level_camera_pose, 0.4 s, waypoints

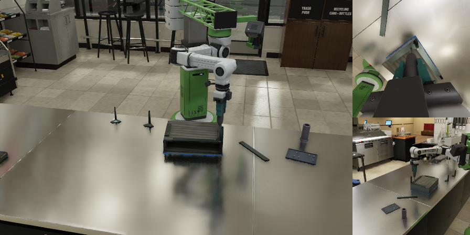R 221 729 1495, 1 100 0, -52 0 -86, 32. Base. Camera 965, 0 45 89, 100 1 0
R555682624501600500448500414032 B500500500

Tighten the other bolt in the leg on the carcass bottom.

R555684624501600500448500414000
